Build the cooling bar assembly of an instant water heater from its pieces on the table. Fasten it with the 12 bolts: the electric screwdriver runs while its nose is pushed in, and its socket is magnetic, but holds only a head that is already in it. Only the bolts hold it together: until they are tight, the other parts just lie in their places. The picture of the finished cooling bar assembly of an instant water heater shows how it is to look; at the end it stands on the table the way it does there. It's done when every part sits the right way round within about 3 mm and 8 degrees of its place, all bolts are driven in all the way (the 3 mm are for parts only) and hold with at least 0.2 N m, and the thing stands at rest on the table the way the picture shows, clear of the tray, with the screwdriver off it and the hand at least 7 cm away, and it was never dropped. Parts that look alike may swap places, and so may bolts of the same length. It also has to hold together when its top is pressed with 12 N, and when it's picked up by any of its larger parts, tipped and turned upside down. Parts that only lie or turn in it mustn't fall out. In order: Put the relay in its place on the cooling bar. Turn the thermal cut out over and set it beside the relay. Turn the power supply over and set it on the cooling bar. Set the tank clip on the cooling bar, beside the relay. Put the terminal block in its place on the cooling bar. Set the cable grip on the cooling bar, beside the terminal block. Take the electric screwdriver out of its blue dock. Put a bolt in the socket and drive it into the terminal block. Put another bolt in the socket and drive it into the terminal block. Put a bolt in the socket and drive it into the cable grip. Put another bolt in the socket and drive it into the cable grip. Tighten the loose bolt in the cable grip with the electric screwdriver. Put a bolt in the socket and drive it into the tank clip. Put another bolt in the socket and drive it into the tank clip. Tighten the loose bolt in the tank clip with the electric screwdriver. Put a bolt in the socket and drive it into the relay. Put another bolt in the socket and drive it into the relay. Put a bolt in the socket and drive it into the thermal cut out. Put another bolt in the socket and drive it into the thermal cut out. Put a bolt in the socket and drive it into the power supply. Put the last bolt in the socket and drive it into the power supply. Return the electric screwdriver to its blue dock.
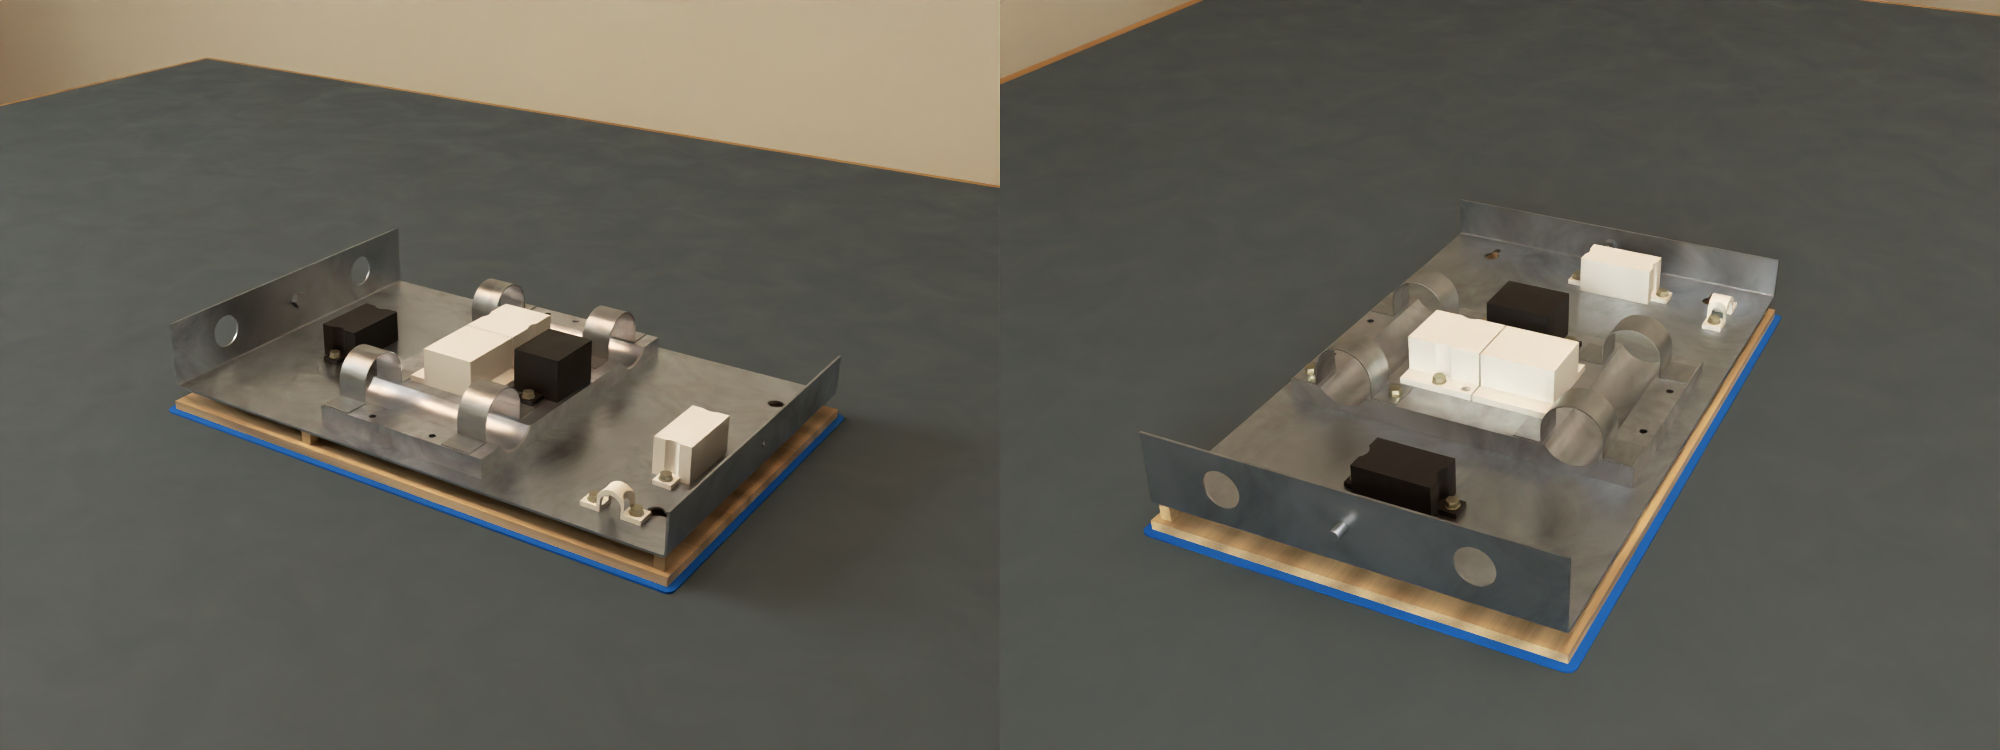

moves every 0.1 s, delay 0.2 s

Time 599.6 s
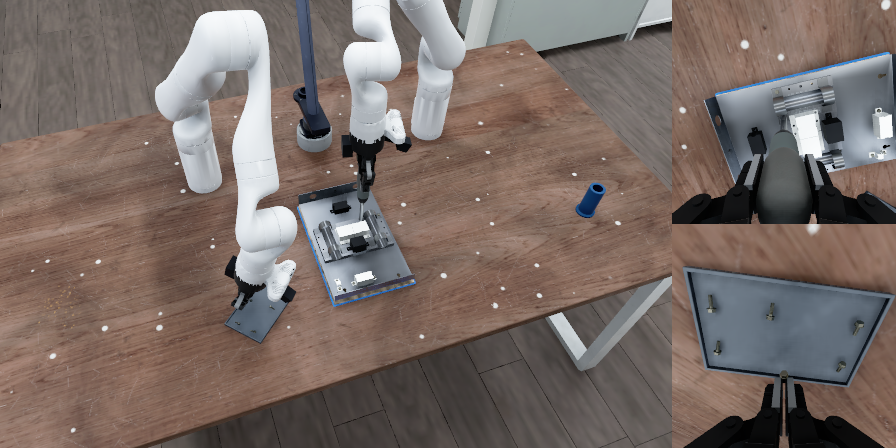C552 R455763402479597515467507406002e459625440 L520728463498600502508502400034e518611530

R507493514511484479500e433495476 L501480500
R508493515511484478500e431502475 L503482502
R509492516511484477500e430508475 L506484502
R508493516510484476500e430516475 L511489503
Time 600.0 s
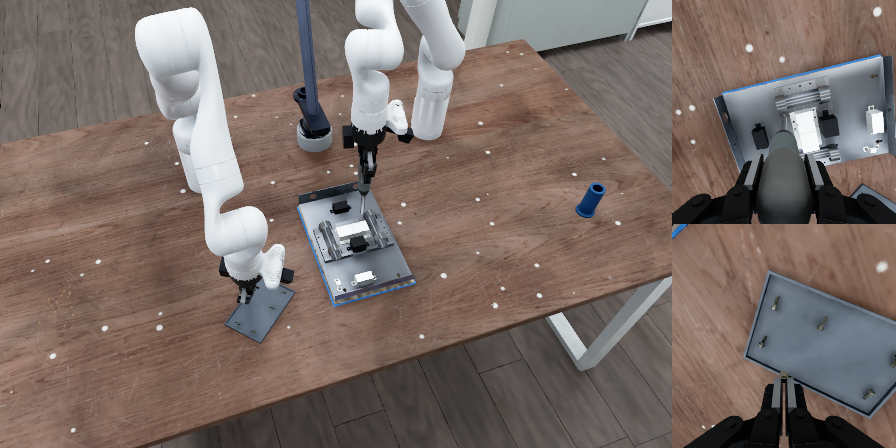C552 R458760408499596527492527404002e438621433 L521721463498600502508503400034e521609532

R508494515509485475500e428523475 L514495505
R508494516508485475500e426532476 L516498505
R509493516507485474500e429538478 L516501504
R508493516506486473500 L514503504
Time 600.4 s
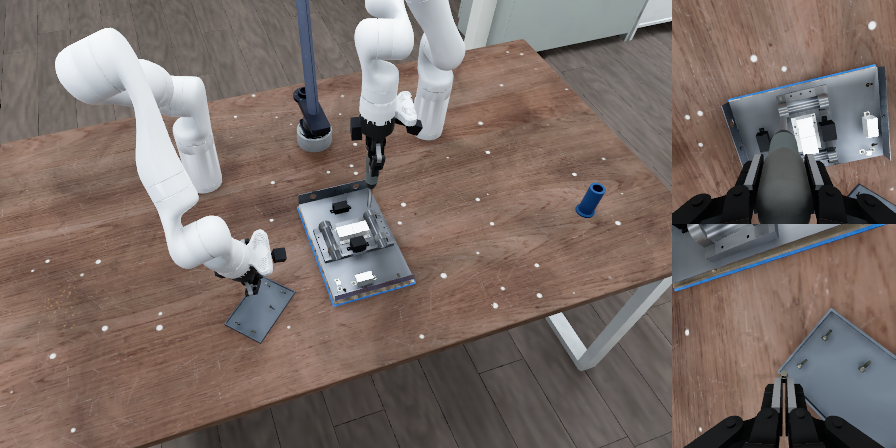C552 R462756416522588541525535410002e409626424 L525717465498600503508503400034e525606534

R508495517505487472500 L510504503
R508496518504487471500 L507503503500500499500
R508495518503488471500
R507495515502490473500
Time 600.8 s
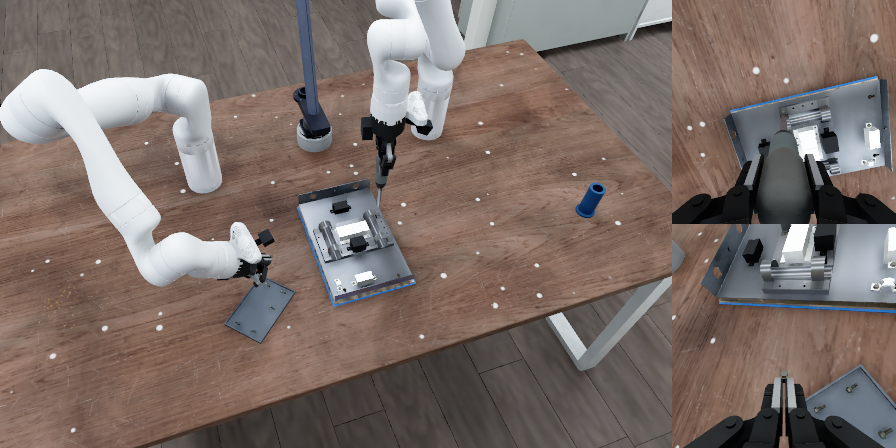C552 R466752424544572553556525421002e384641417 L531718466498600503508503400034e528605535

R506496513501492478500
R505497510501494484500
R503498506501497489500
R502499503501498494500
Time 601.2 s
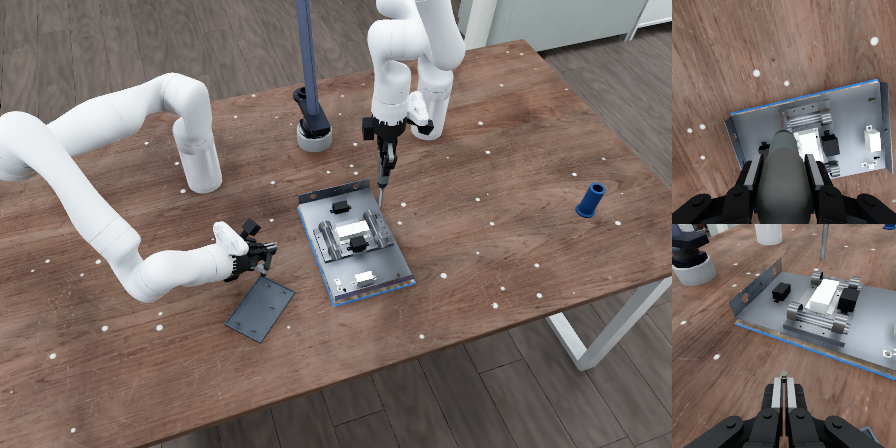C552 R468749430558553561571503430002e367660414 L531719466499600502508503400034e529605535

hold
hold
hold
hold
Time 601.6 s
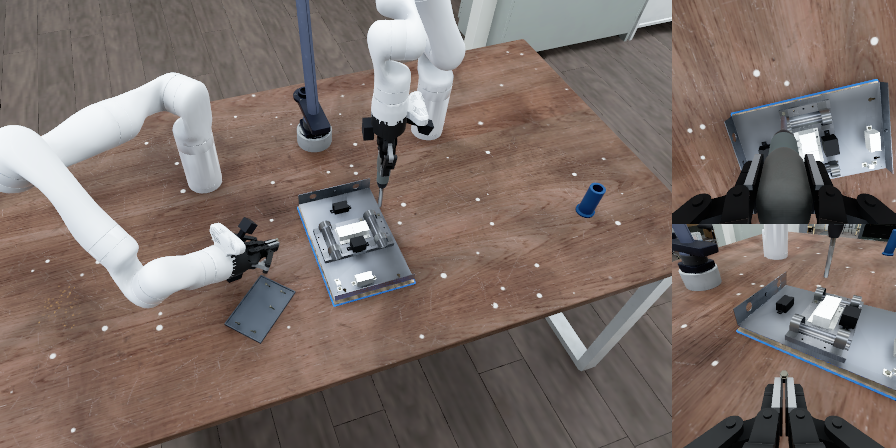C552 R469749431560548563573498432002e363666413 L531719466499600502508503400034e528605535

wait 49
L500500500
L500503500
L500507500
L500513500
L500515500
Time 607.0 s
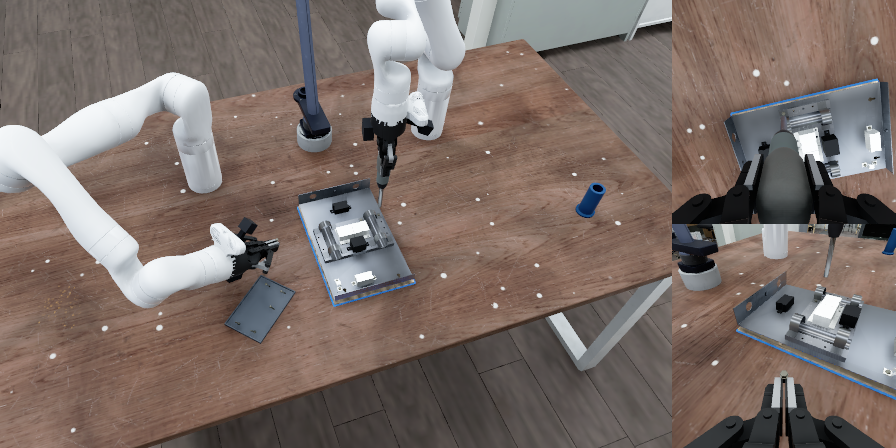C552 R469749431560548563573498432002e363666413 L531719466499600502508503400034e528605535

L500514500
L499509500
L500506500
L501502499
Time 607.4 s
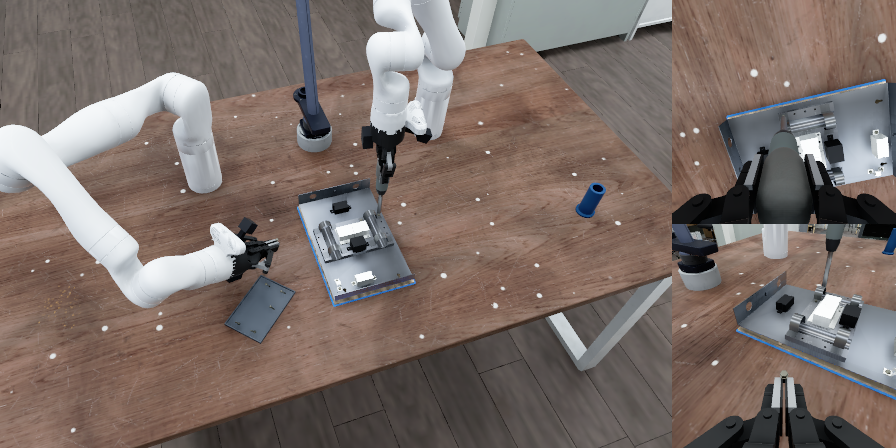C552 R469749431560548563573498432002e363666413 L531725466499600503508503400034e526606532

L501500498
hold
L501500501
L500500502
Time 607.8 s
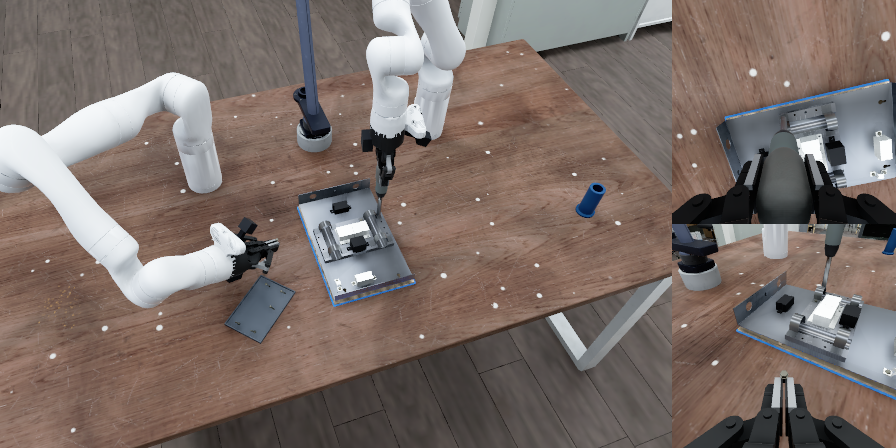C552 R469749431560548563573498432002e363666413 L531727466499600503508503400034e525607531

L499500502
hold
L499500500
hold
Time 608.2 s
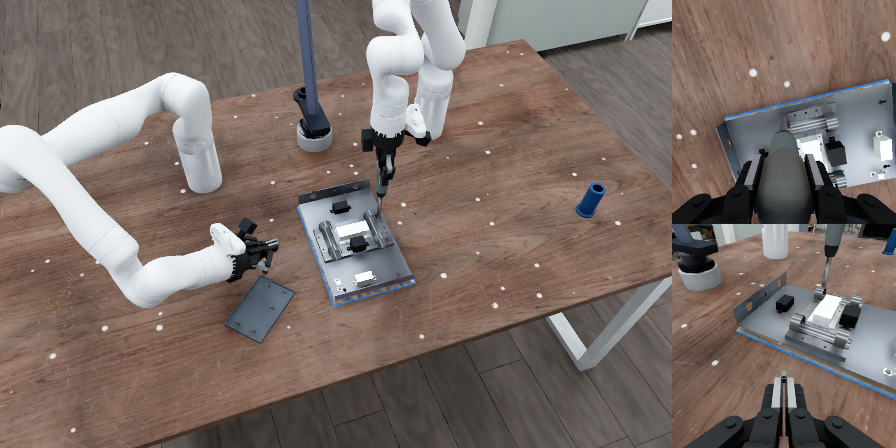C552 R469749431560548563573498432002e363666413 L531727466499600502508502400034e525607532

L500500500
hold
hold
hold
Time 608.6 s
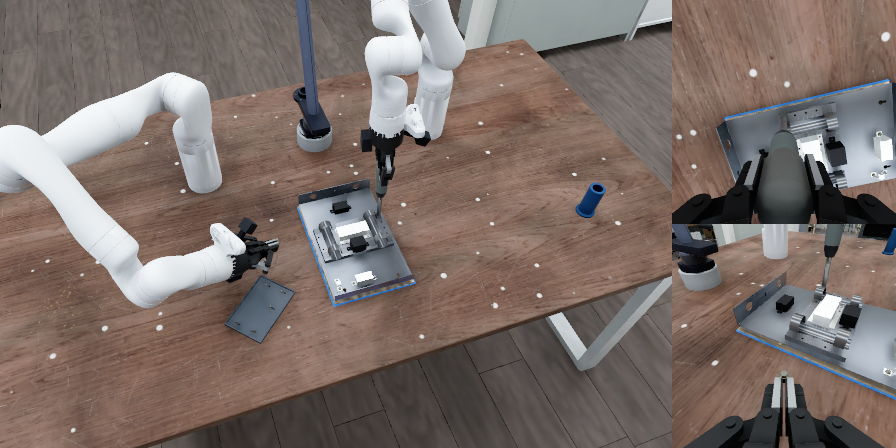C552 R469749431560548563573498432002e363666413 L531727466499600502508502400034e525607532

hold
hold
hold
hold
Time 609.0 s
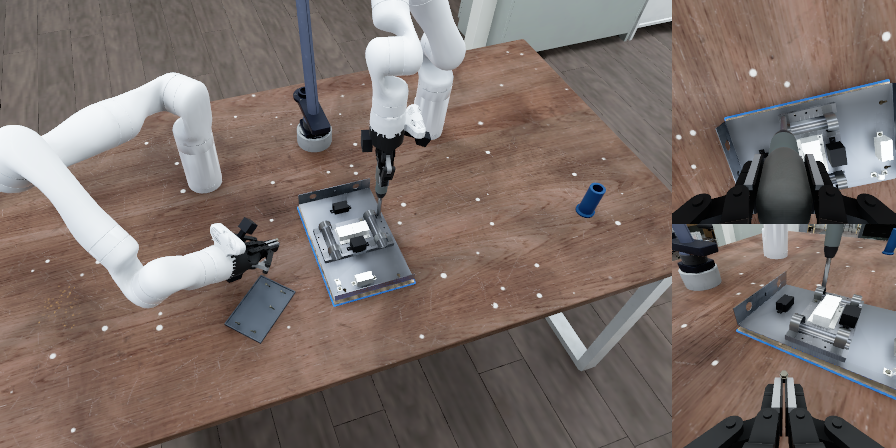C552 R469749431560548563573498432002e363666413 L531727466499600502508502400034e525607532

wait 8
L500499500
L500500500
L501501500
L500503500
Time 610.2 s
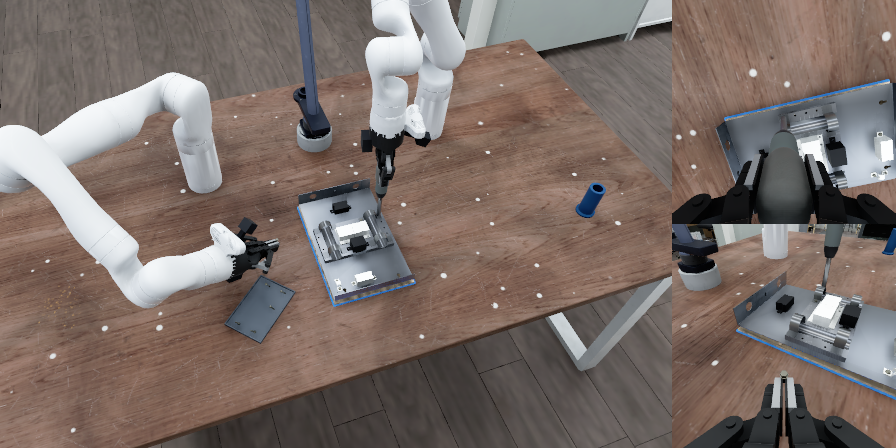C552 R469749431560548563573498432002e363666413 L531727466499600502508502400034e525607531

L500505500
L500506500
L500505500
hold
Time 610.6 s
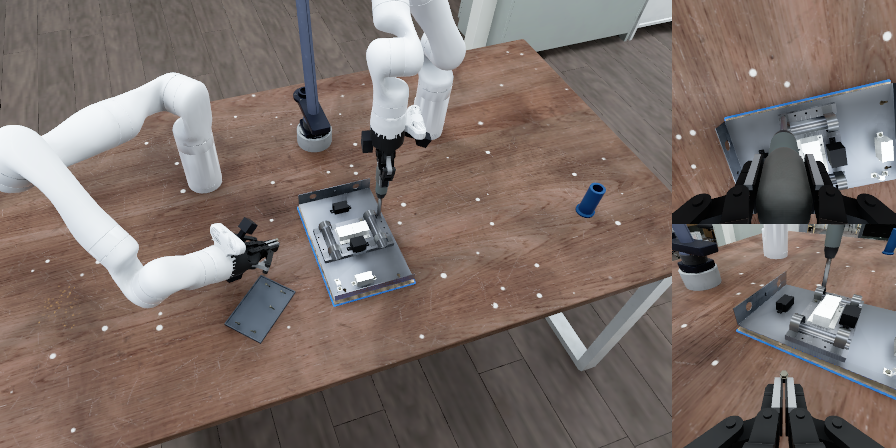C552 R469749431560548563573498432002e363666413 L531728466499600503508503400034e525607531

L500505501
hold
hold
L500504501500500500500
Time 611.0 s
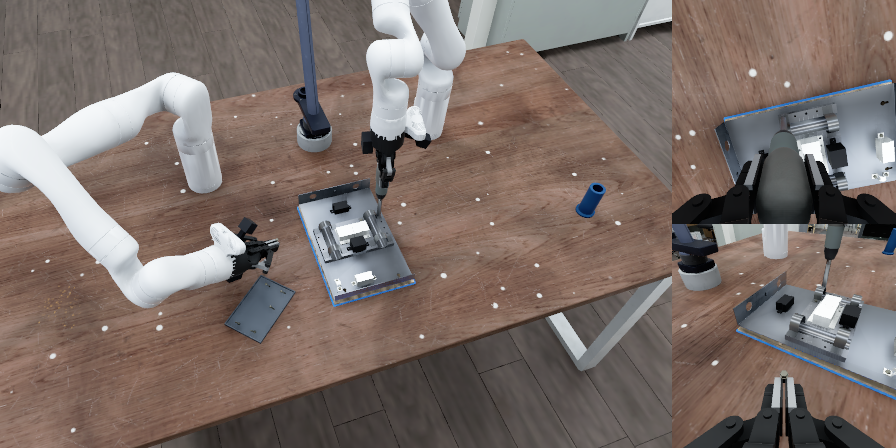C552 R469749431560548563573498432002e363666413 L531728466499600503509503400034e525607530

hold
L500505501
hold
L500506501
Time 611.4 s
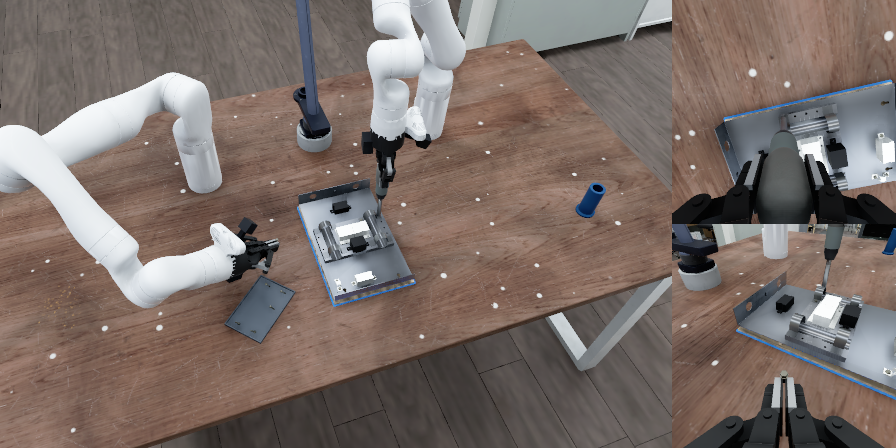C552 R469749431560548563573498432002e363666413 L531728466498600503509503400034e525607530

hold
hold
L500506501
hold
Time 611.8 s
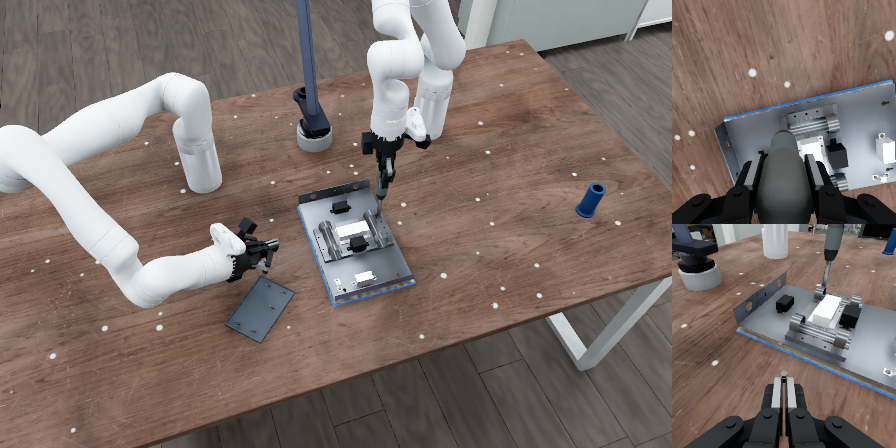C552 R469749431560548563573498432002e363666413 L531729466498600503509503400034e525607530

hold
hold
hold
hold
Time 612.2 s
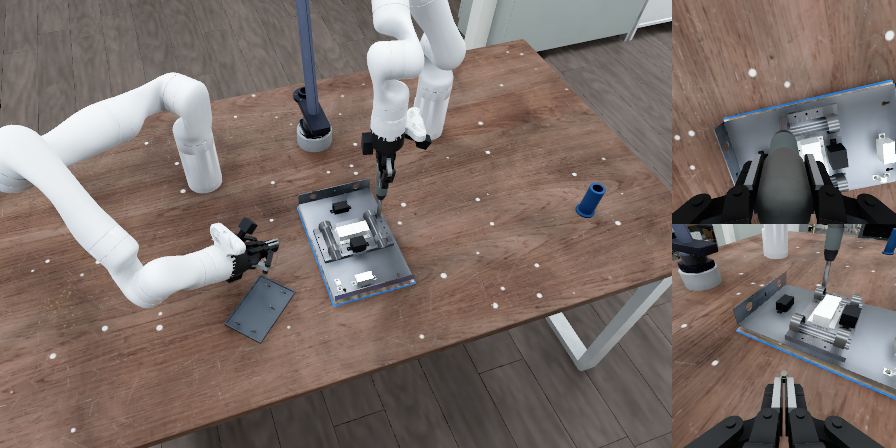C552 R469749431560548563573498432002e363666413 L531729466498600503509503400034e524608530

hold
hold
hold
hold
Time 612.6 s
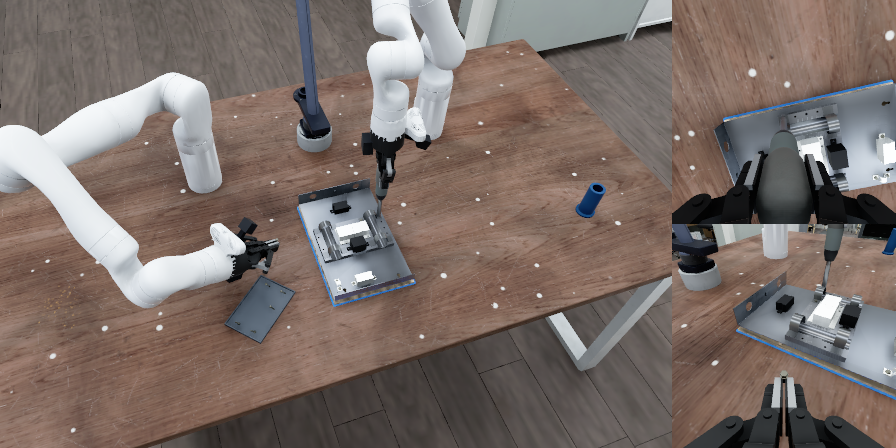C552 R469749431560548563573498432002e363666413 L531729466498600503509503400034e524608530

hold
hold
hold
hold
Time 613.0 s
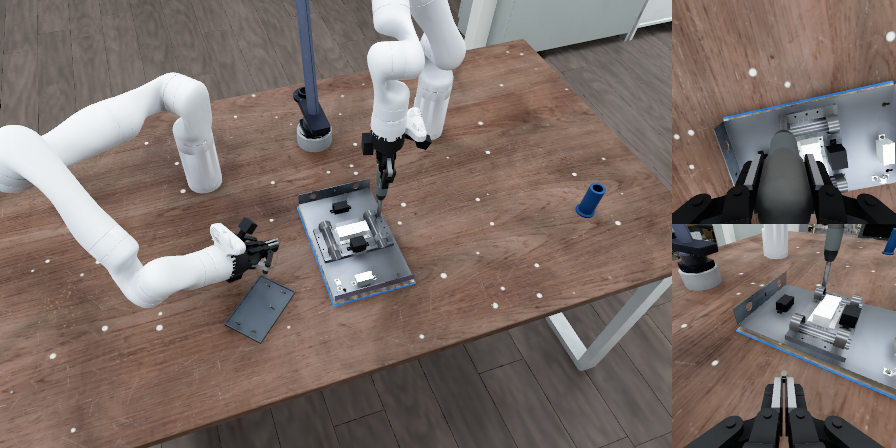C552 R469749431560548563573498432002e363666413 L531729466498600503510503401034e524608530

hold
hold
hold
hold
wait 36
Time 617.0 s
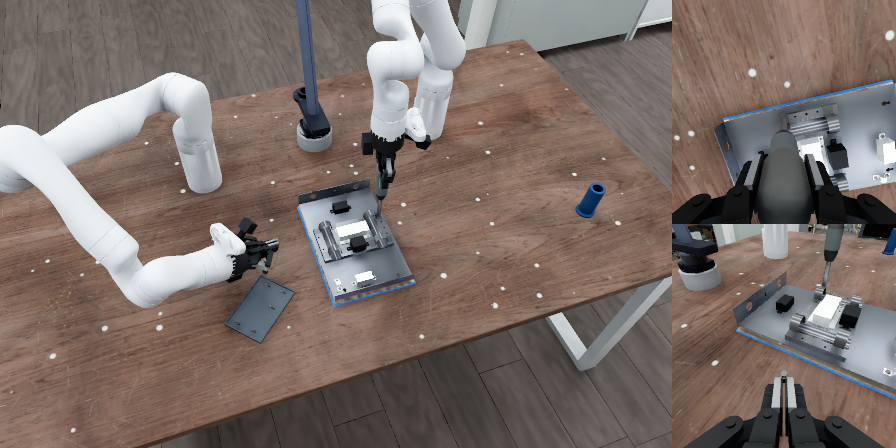C552 R469749431560548563573498432002e363666413 L531729466498600503509503400034e524608530

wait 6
L500504501
L500502501
L500497501
L500492501
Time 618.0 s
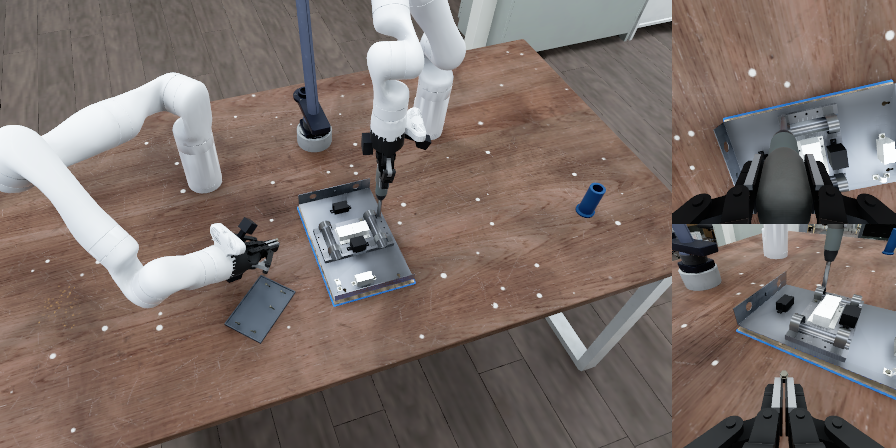C552 R469749431560548563573498432002e363666413 L531729466498600503509503400034e524608530

L500486501
L500478500e505495509
L498475498
L492475496
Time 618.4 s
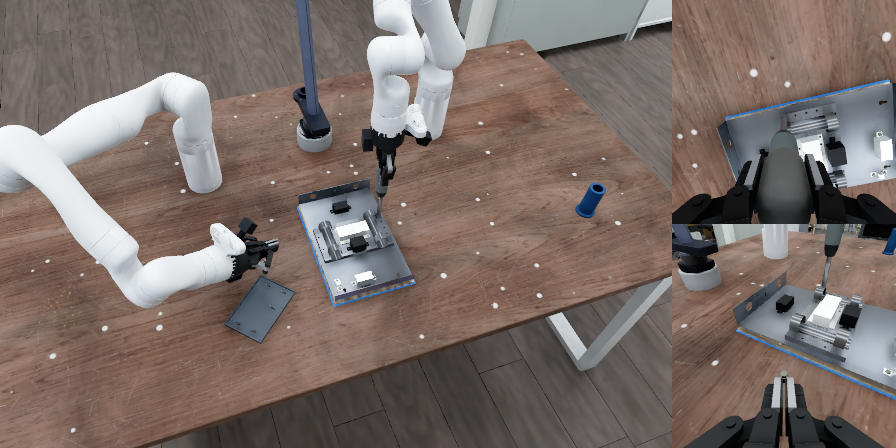C552 R469749431560548563573498432002e363666413 L531724466498600502509503400034e527606533

L484476491
L475479487
L466483482
L457485477
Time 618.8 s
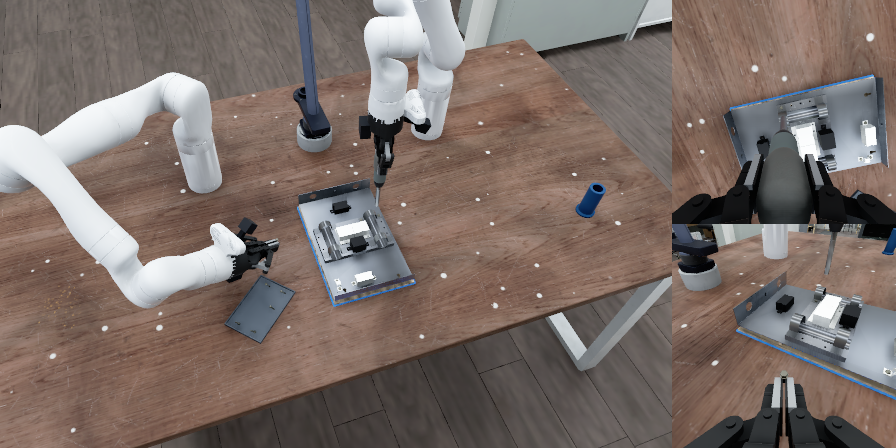C552 R469749431560548563573498432002e363666413 L528715464498600502509502400034e527605535

L452488474
L450491473
L449493473e472526476
R500500500500500499500 L448494473
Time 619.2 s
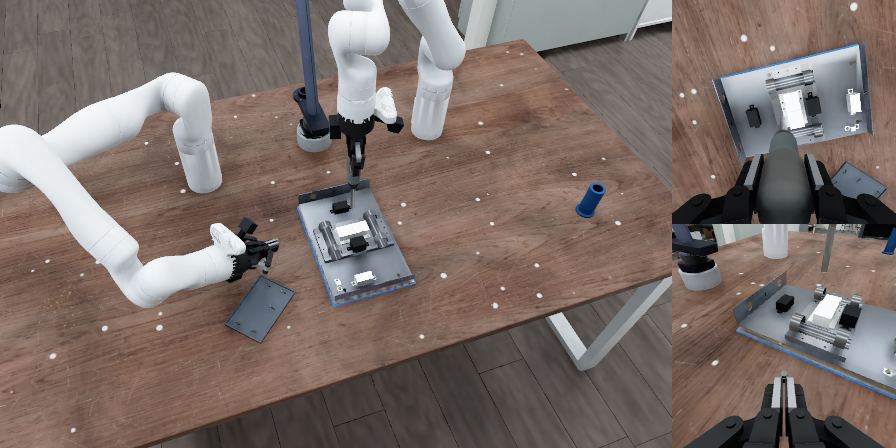C552 R469749431560548563573498432002e364666413 L511709456499600503509503400034e518611529

L448496473
L452497475
L456498478
L462499481
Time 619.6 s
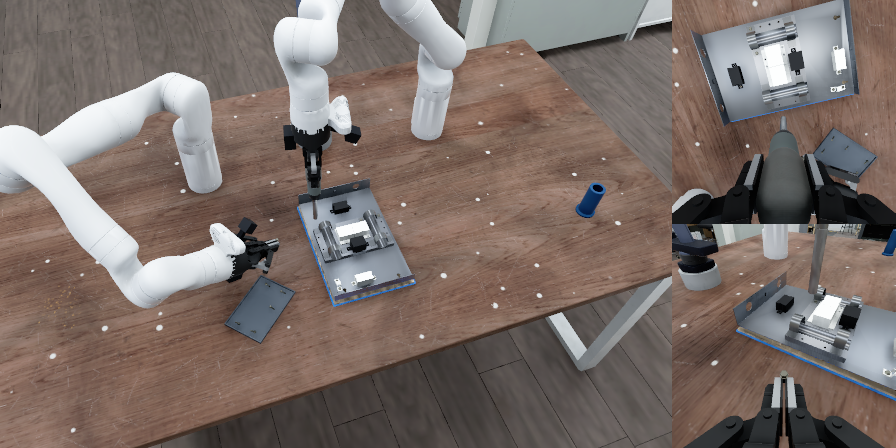C552 R469749431561548563573497432002e363667413 L489706445499600503509503400034e507623518

L469501484
L479501489
L487499493
L494499496
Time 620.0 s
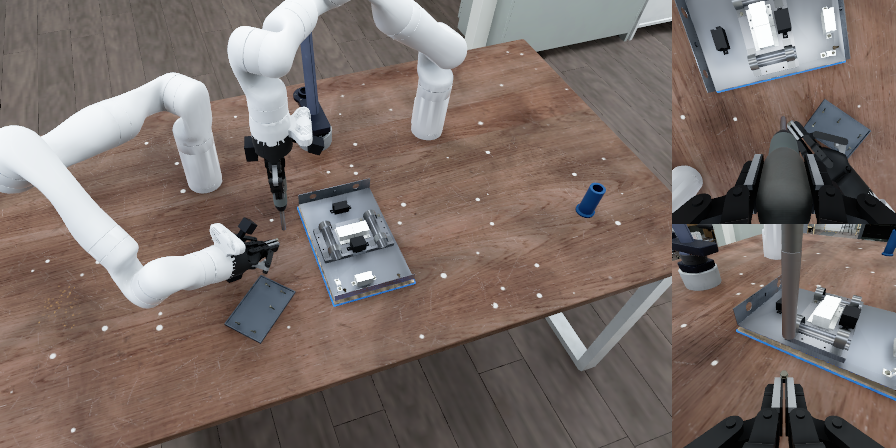C552 R469749431561548563573498432002e363667413 L473706437500600503509503400034e502635506

hold
hold
hold
L500498500
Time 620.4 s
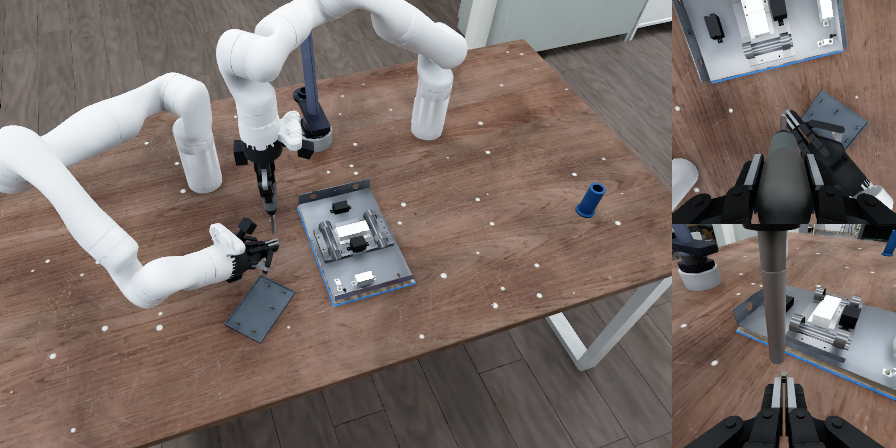C552 R469749431561548563573497432002e363667413 L469706435499600503509503400034e501637503

hold
hold
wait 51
L501501500
L503507499
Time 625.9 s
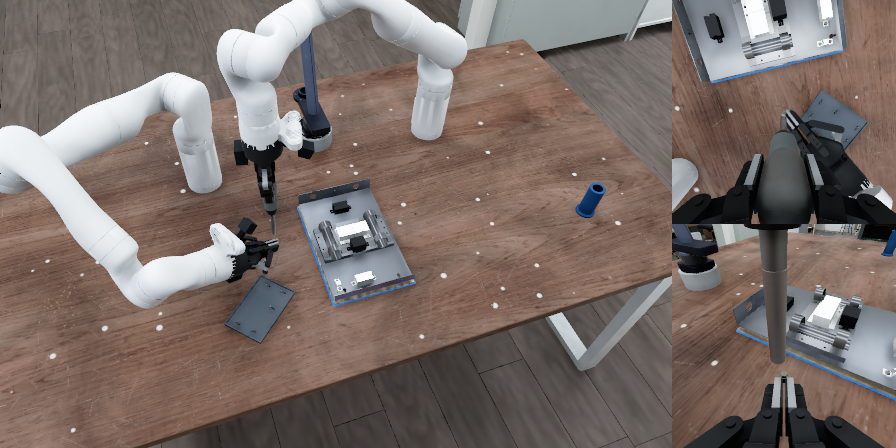C552 R469749431561548563573498432002e363667413 L469706435499600503509503400034e501637503

L504512498
L503511499
L500506500
L499503500
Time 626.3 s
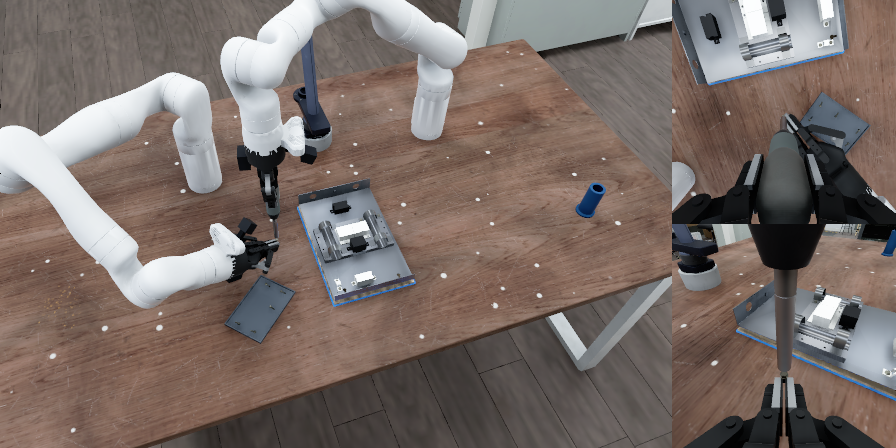C552 R469749431561548563573497432002e363667413 L471710434499600503509503400034e501637503

L500503500
L501502501
L500500502
L499500501
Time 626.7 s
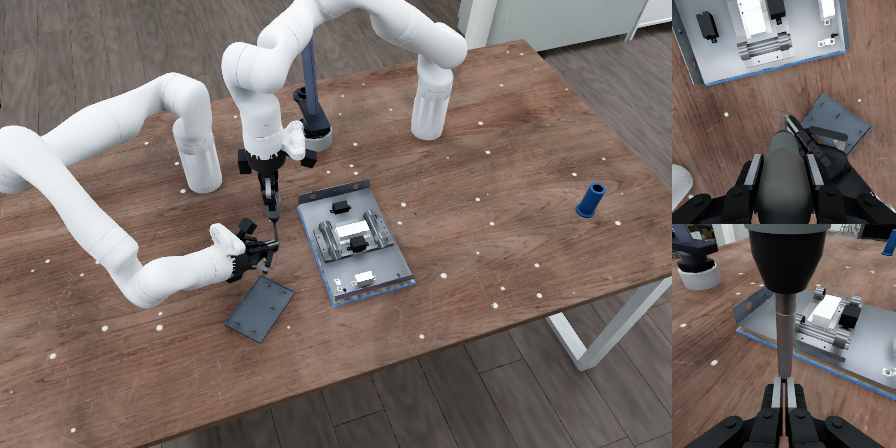C552 R469749431561548563573498432002e363667413 L470711434498600503509503400034e500637504

L498500500
L499500498
L501500497
L503500499e499500502
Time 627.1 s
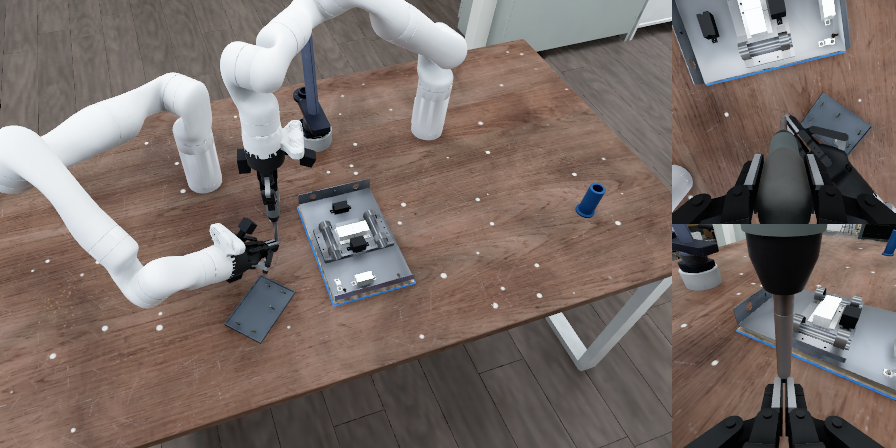C552 R469749431561548563573498432002e363667413 L470711435499600503509503400034e500638504

R500499501500500500500 L503499500499502501500
R499499501 L500499501499507500500
L499500501500513499500
L500500500500520499500
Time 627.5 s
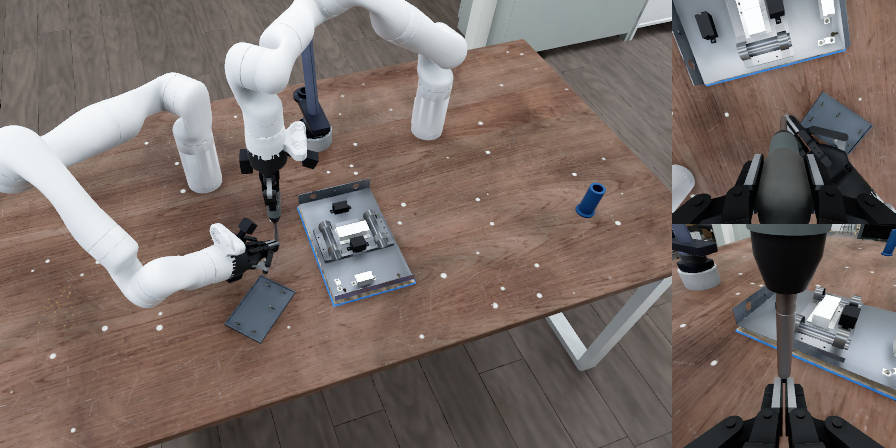C552 R469749431561548563573497432002e363666413 L471711434498600503504503400034e500637504

L501500500500524500500
L500499500500526500500
L500499501499527499500
L500499501500527499500
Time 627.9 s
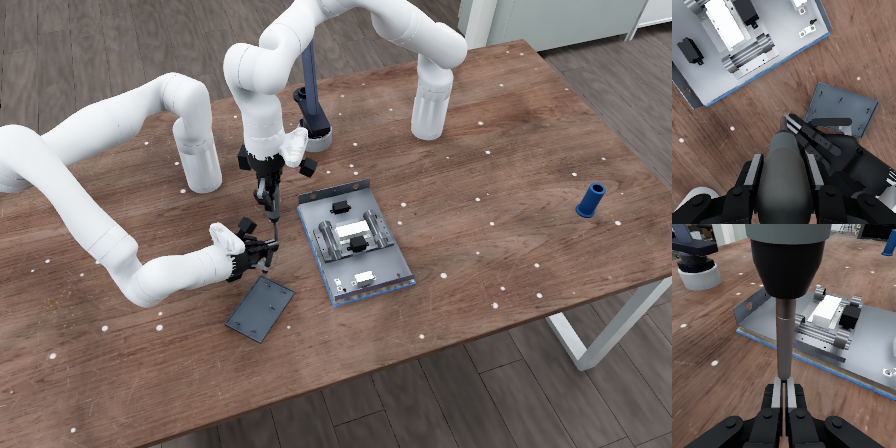C552 R469748431561548563573497432002e363666413 L471712434499600503476503403034e501637504

L500499500500526500500
L501499500500526500500
L500499501500526500500
L500499501500526500500e501499500
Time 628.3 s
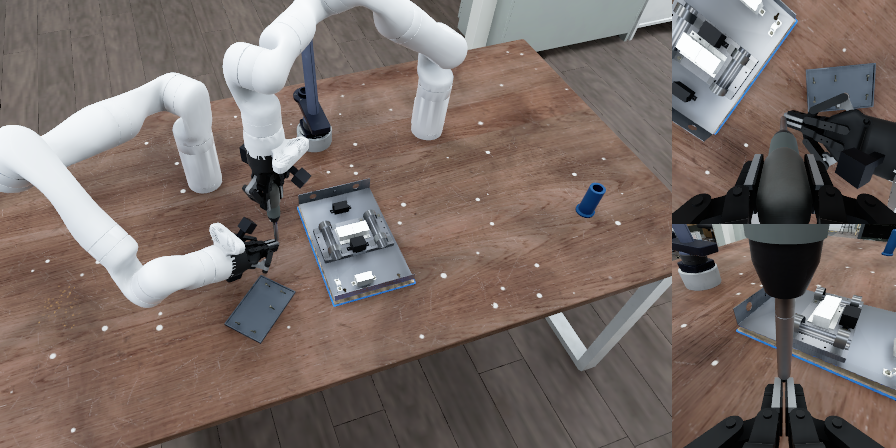C552 R468749431561548563573497432002e363666413 L471712433500600503441503420034e503635503

L500499500500526499500
L500499500500527499500
L500499500500527500500
L501500500500526500500
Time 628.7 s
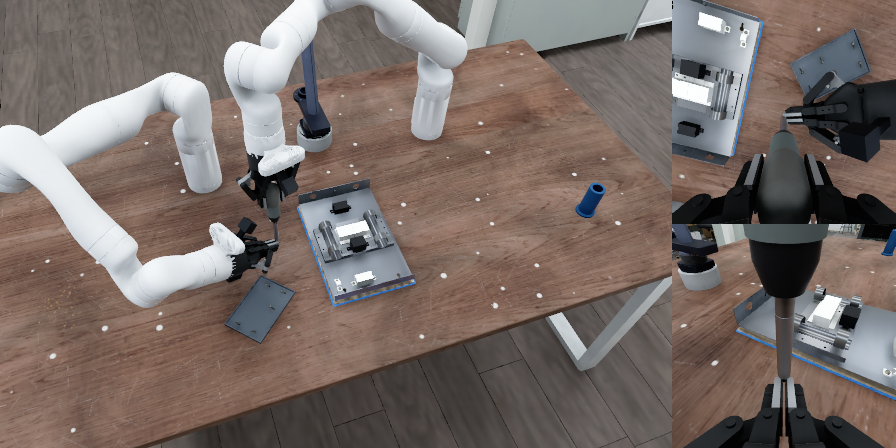C552 R468748431561548563573497432002e363666413 L471712432502600502414503448034e504634503

L501500500500526500500
L500500500500526499500
L501500500500523500500
L501500500500513500500
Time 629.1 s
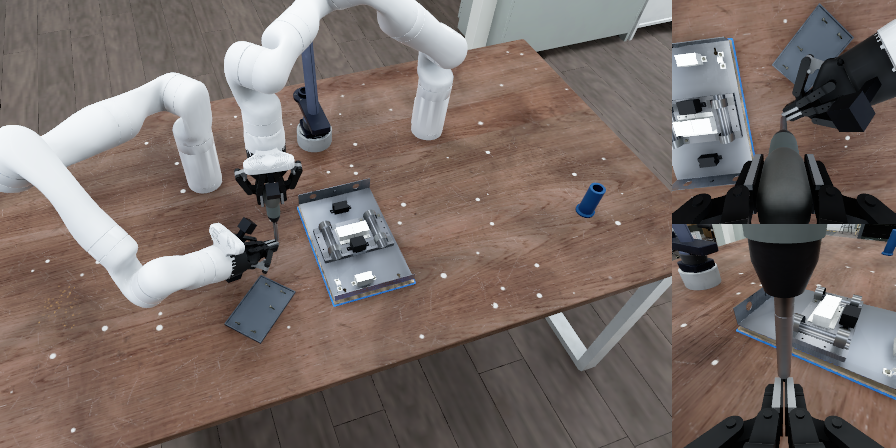C552 R468749431561548563573497432001e363666413 L471712431503600502401503485034e506633503

hold
hold
L500500500
hold
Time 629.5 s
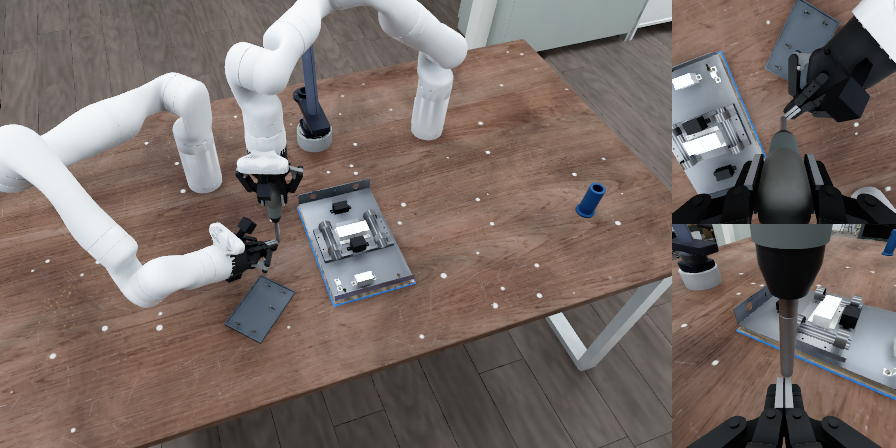C552 R468748431561548563573497432000e363666413 L471712431504600501400504502034e507632502

hold
hold
hold
hold
hold
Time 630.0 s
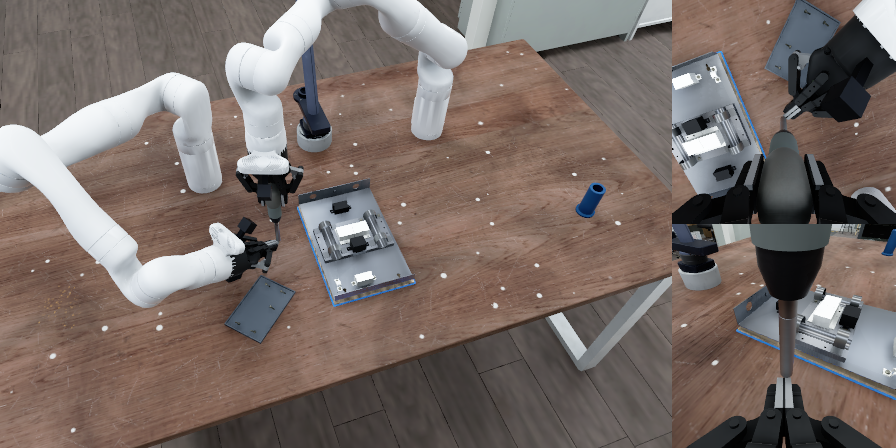C552 R468749431561548563573497432000e363666413 L471712431503600501400503502034e507632502

R500500500500500500512
hold
hold
L500499500
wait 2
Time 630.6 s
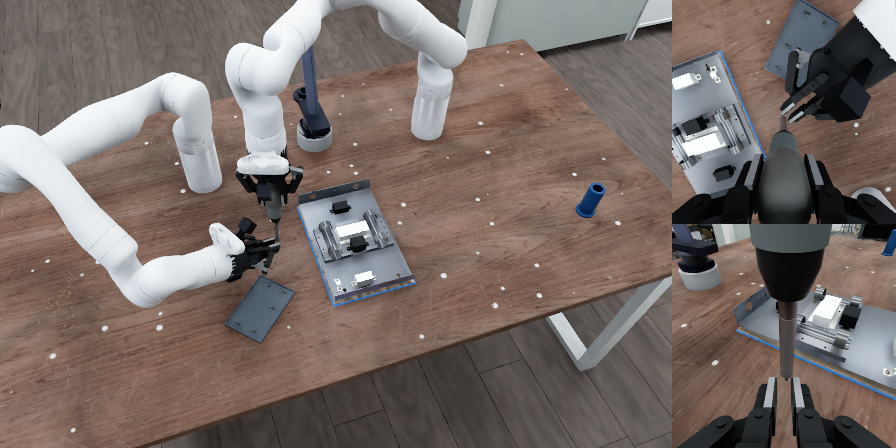C552 R468749431561548563573497432012e363666413 L471713431503600501400503502034e507632502

hold
L500496500
L500493500
L500486500
L500480500
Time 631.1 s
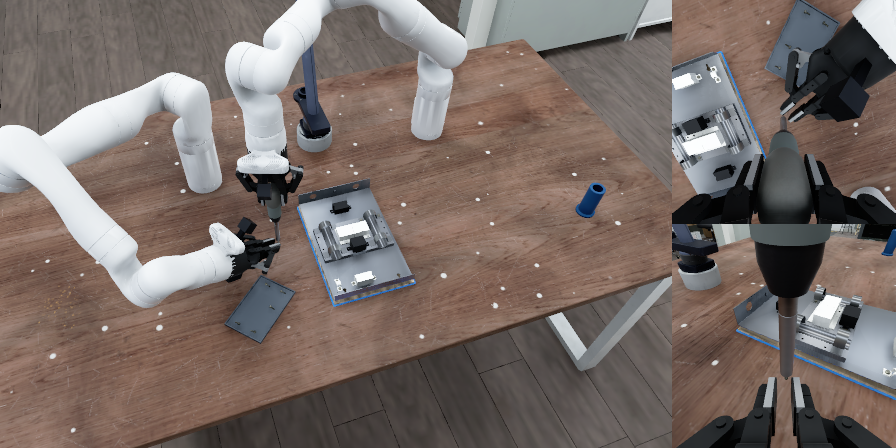C552 R468749431561548563573497432012e363666413 L471712431503600501400503502034e507632502

L500477500
L501478500
L501483500
L500488500
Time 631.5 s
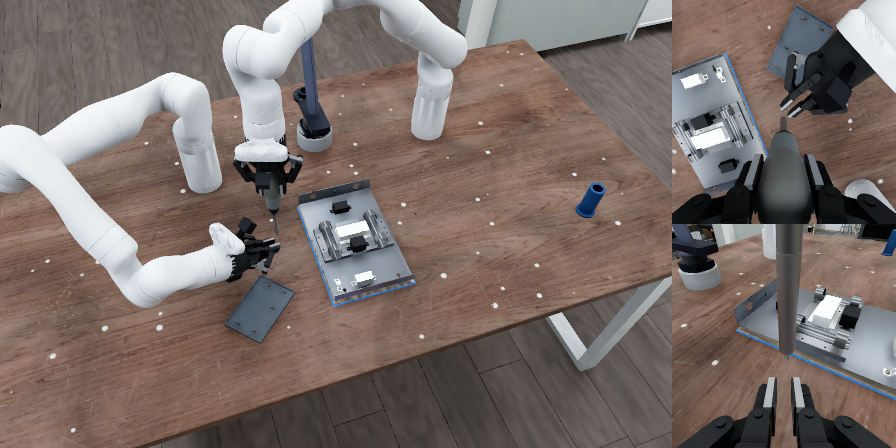C552 R468749431561548563573497432012e363666413 L471704431503600501400503502034e508631501

L499494500
hold
hold
hold
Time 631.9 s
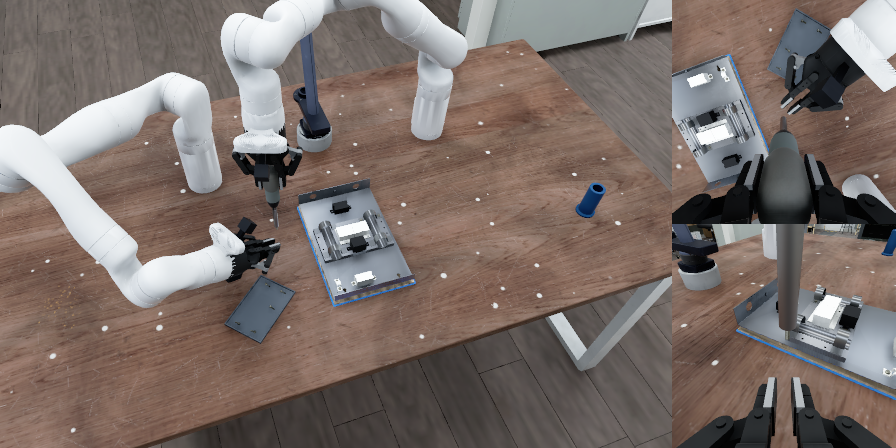C552 R468749431561548563573497432012e363666413 L471699431503600501400503501034e509631500

hold
hold
hold
hold
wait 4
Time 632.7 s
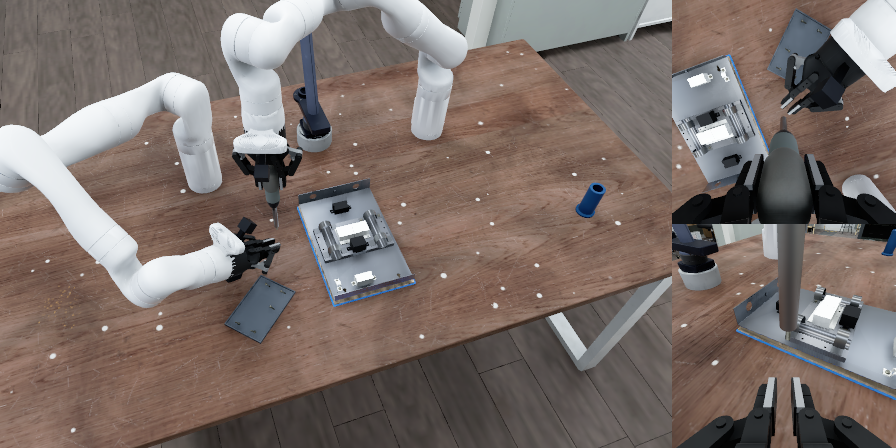C552 R468749431561548563573497432012e363666413 L471700431503600501400503501034e509632500

hold
hold
hold
hold
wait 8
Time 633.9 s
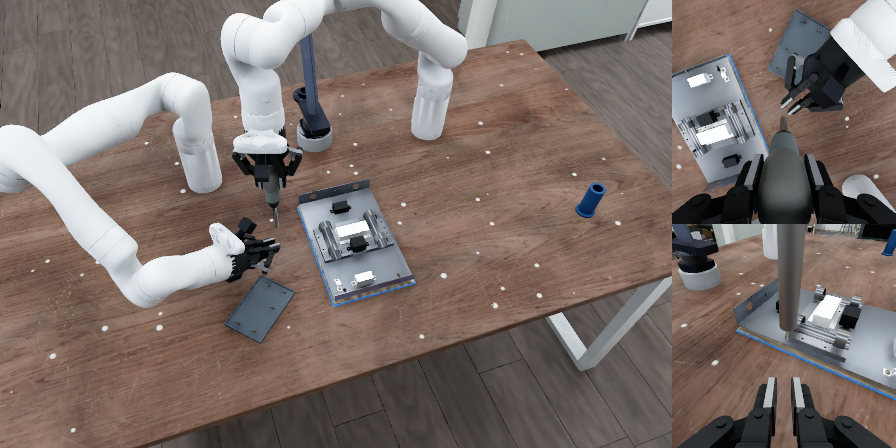C552 R468749431561548563573497432012e363666413 L471700431503600501400503501034e509632500

hold
hold
hold
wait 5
R499499499 L501498500
